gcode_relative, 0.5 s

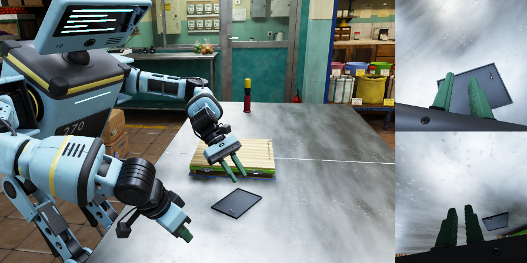R 650 -266 89, 22 48 -85, -91 41 0, 13. L 674 48 92, 66 -25 -71, -61 -72 -32, 24. Base. Camera 958 -808 563, -42 84 -34, 90 43 -3

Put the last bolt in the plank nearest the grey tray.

T2 G91 G1 X-2.0 Y-53.0 Z-49.2 A-17.1 B4.8 C10.1 S24.0
